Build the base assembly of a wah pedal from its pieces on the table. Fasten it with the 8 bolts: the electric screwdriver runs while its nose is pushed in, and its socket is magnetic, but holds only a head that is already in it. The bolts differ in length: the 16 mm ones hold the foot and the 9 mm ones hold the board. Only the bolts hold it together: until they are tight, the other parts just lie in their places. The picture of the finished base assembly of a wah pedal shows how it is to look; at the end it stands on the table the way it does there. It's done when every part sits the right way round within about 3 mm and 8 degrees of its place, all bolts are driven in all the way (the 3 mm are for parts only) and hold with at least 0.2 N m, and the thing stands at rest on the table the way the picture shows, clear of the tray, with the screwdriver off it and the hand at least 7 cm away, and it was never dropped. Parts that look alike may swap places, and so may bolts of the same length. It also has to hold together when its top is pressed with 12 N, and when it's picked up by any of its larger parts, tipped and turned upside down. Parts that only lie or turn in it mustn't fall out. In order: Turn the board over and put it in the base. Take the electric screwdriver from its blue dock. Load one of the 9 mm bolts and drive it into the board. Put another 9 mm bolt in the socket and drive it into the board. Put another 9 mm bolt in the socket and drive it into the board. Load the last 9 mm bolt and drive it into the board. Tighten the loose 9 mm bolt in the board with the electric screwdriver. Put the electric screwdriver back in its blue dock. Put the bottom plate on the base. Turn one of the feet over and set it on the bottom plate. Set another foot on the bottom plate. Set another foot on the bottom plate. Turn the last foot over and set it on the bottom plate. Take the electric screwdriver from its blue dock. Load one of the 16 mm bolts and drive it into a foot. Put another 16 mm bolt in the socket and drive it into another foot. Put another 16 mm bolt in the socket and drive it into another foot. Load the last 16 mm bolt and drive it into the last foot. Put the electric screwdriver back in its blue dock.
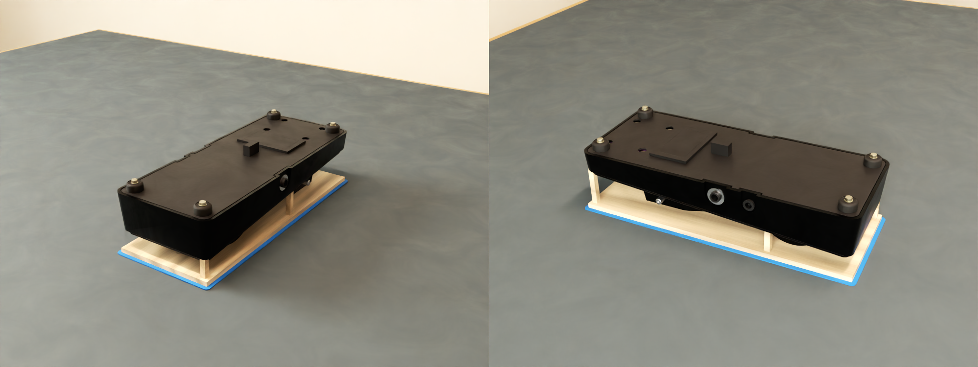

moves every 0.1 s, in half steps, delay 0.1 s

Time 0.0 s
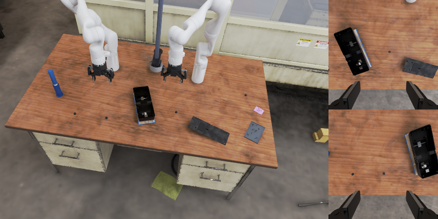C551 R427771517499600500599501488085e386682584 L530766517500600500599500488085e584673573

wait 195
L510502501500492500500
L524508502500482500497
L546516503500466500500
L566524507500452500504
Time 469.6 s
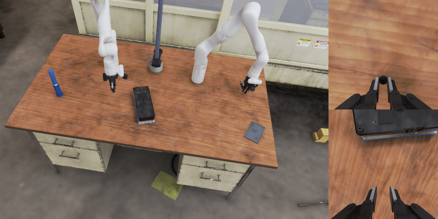C551 R437809536500600501514501401026e420673590 L664830567496600499400496502015e629683573

R519502481503532488500 L401482453498498524500
R528500476505544482500 L399490455498498524500e477496486
R534500470508552478500 L401492455496498522500
R536498469512556479500 L403492457496496522500
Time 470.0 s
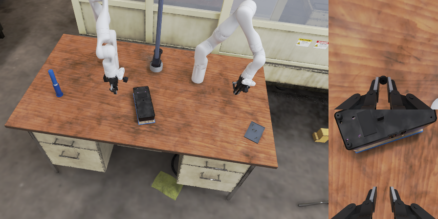C551 R442809531512599503483505402026e419675585 L641826557480598497402480500015e620680571

R536498467514558479500 L403490455496496524500
R538500469516558477500 L399488455498498524500
R536502469518558477500 L399488453498498524500
R534500468520558477500 L399488451496496524500
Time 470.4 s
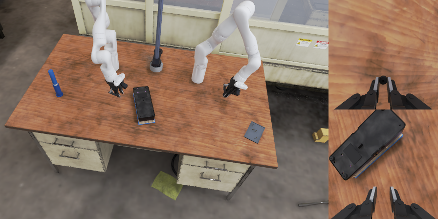C551 R450809525528596505446520418026e418678578 L621824547464593495407464498015e617680569

R536500469524556480500 L399490451496496524500
R538498469526556480500 L395490452496498522500
R538500469528554480500e499524460 L395492454498498522500
R536500467528554480500 L395490454498496524500
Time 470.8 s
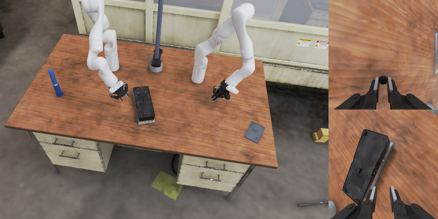C551 R457809518544590507423541452026e417683570 L599822537451587493413450497015e616681565

R538500467531552480500 L399488455496496524500
R538498467533550480500 L399486455496496524500
R536500469535548480500 L401488453498496524500
R536502471537548481504 L401490451498498522500e499522458
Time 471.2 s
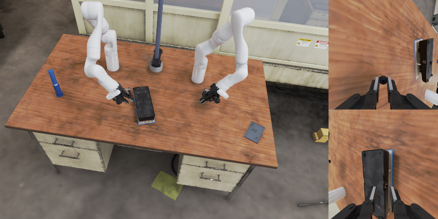C551 R464809512556582508419557489026e417687563 L581819529439579491421438496015e616683561

R536504473539546481500 L401490451496498522500
R536504471541544481500 L399488453496496522500
R536506473543542481500 L399488453498496524500
R534508472545542481504 L399488455498496524500
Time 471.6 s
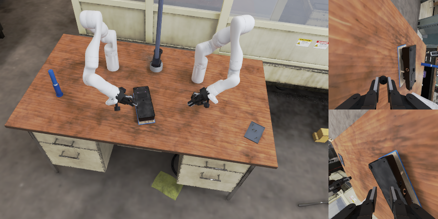C551 R472810506569571510430564533026e416695554 L559817519427568490432427496015e615687552

R534510472547540483504 L401490455498496524500
R534512470547538483497 L399492457498496522500
R534514470549536483500 L399492455498498522500
R532518470551534482500 L401490453496498524500
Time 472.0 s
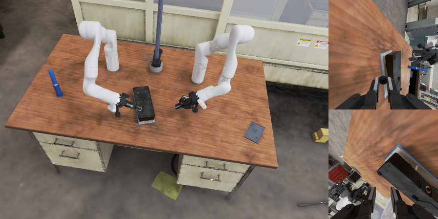C551 R480812501580559511452552571030e415704545 L538815510418556489445417495015e615695542

R532518470553530482500 L405488451498496524500
R532520470553528484500 L405488453498496522500
R536514473551526486500 L415488456499498518500
R540510477547522485500 L430492463499498516500
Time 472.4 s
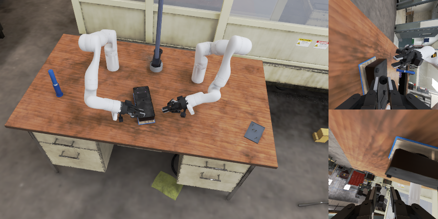C551 R487816494589543513477519595028e414721533 L516812499409541488460409495015e612707528

R545502485537516489500 L450494472499498512500
R547496489525510492500 L465496483499498508500
R542490497512506495500e524506496 L483498489
R528494502
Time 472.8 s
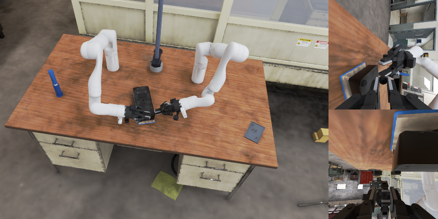C551 R497816492593535513486500599028e417727530 L508811495407535487465406495015e609711523

R514496501 L500500498
L500500500
hold
R500500500
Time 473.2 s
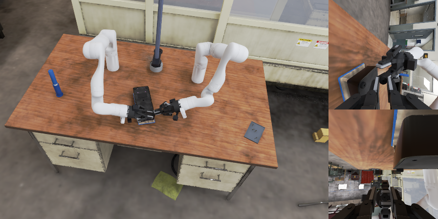C551 R499815492593535513486500599028e419726530 L508811495407535487465406495015e609711523

hold
hold
L500500500500500502500
hold
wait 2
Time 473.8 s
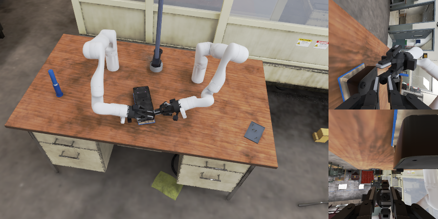C551 R499815492593535513486501599028e419726530 L508811495407534487466406495015e610712523

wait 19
R502498500500500500503
R508492503500500500503
R514488505500500500497
R518488505
R514492503
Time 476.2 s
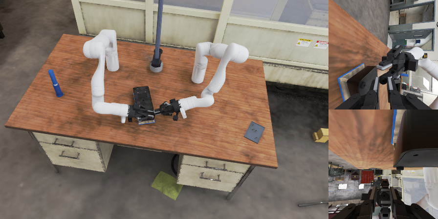C551 R501814493593535513486500599027e420725531 L508811495407534487466406495015e610712523

R510494501
hold
hold
hold
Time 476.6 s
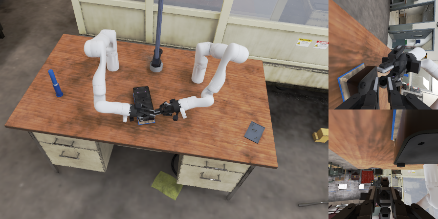C551 R502813493593535513486501599027e420724531 L508811495407534487466406495015e610712523

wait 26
R498500502
hold
hold
hold
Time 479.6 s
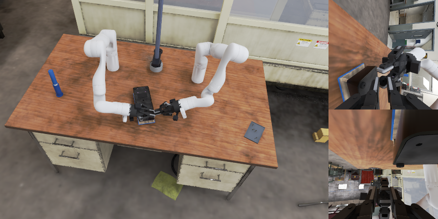C551 R502813493593535512486501599027e420724531 L508811495407534487466406495015e610712523

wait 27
R500500500500500500482
hold
hold
hold
hold
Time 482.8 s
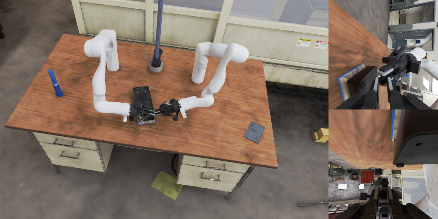C551 R502813493593535513486500599015e420724531 L508811495407534487466406495015e610712523

R500500500500500500493
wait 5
L500500500500500500514
L500500500500500500512
hold
hold
hold
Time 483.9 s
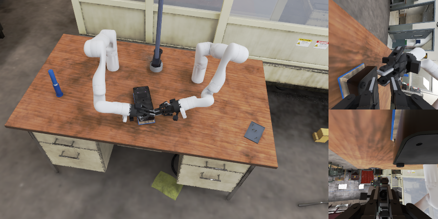C551 R502813493593535513486501599015e420724531 L508811495407534487466406495027e610712523

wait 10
L502500500
R488504497498500500500 L514496501
R474508496494498500500 L532492502502498498503
R468508496484494501500 L560494500510496495503
R474502500472488502500 L582498498519494489496
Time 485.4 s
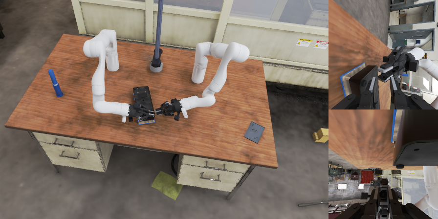C551 R500814493593535512486503599015e419724531 L511810495407535486466406494028e611711525

R482496503458482503500 L597504493527490486500e485452537
R486492501450480502500 L597508489531486484500e452450529
R490492503448476502500 L595512487533486482500e443460518
R492490501448476502500 L593514487533484482500
